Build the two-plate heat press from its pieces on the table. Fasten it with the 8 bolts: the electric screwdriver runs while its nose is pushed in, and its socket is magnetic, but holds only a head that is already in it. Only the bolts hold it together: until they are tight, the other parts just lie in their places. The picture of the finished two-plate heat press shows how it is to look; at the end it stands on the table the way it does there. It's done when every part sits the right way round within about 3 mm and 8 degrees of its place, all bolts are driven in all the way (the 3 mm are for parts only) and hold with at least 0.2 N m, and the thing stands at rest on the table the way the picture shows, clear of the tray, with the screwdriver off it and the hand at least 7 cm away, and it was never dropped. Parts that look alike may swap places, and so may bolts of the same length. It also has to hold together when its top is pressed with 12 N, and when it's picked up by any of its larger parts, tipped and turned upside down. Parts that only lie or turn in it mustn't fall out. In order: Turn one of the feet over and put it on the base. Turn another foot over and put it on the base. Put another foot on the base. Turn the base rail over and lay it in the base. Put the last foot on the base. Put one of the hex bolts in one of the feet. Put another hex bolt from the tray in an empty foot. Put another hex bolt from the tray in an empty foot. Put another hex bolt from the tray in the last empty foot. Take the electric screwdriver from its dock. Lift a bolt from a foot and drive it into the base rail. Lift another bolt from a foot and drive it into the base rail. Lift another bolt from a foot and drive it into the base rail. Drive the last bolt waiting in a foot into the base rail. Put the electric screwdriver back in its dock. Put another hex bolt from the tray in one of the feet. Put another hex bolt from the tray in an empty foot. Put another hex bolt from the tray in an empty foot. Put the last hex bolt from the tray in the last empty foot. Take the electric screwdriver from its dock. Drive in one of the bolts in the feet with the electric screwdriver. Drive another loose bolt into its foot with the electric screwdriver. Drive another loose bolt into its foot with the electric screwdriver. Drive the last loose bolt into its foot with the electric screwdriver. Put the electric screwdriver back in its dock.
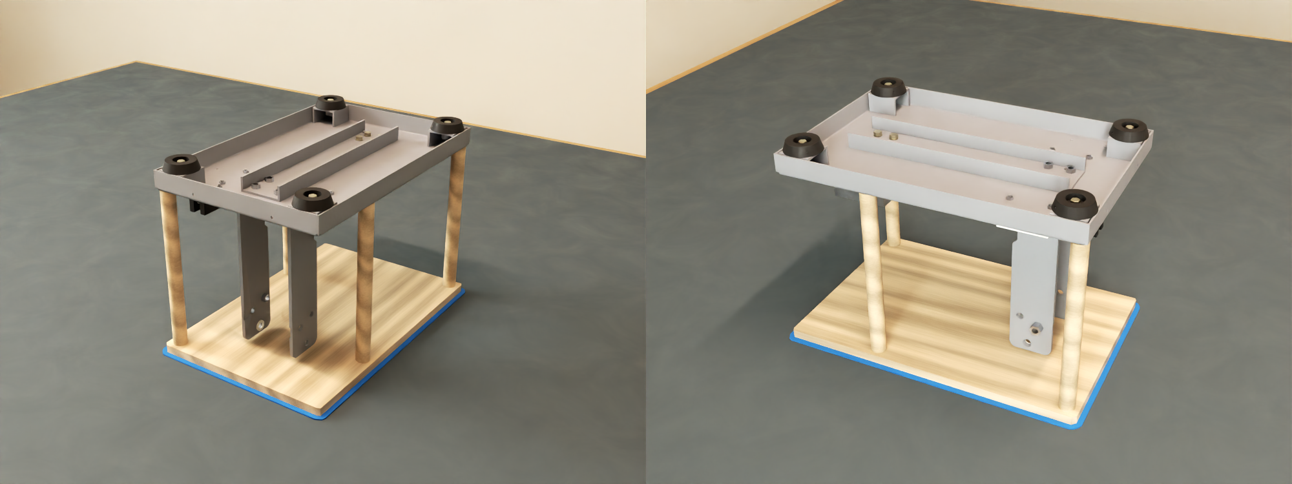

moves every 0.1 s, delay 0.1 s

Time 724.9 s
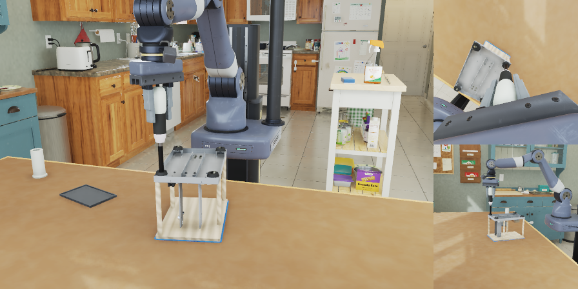C516 R467544469500600500428500431034e490469549

hold
hold
hold
hold
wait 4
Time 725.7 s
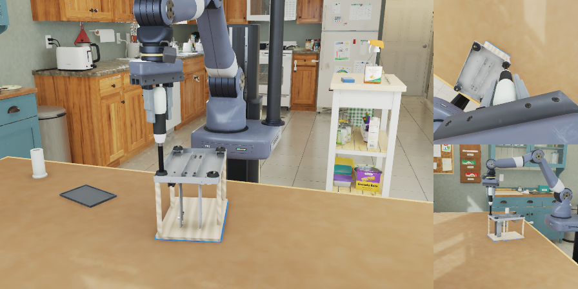C516 R467544469500600500428500431034e490469549

hold
hold
hold
hold
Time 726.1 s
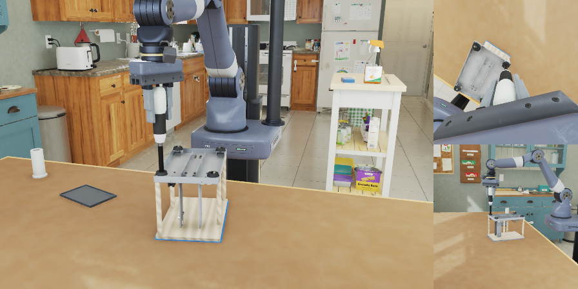C516 R467544469500600500428500431034e490469549

hold
hold
hold
R500503501
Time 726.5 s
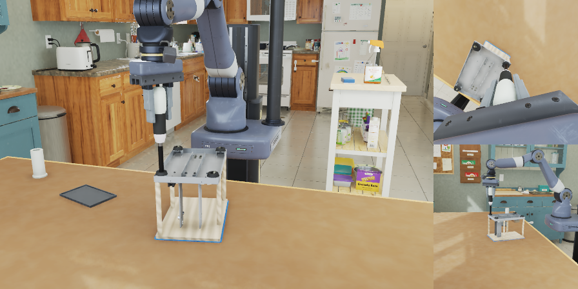C516 R467544469500600500428500431034e490469549

R500495501500504500500
R501487501500509500500
R505485501500519500500
R509484500499528500500
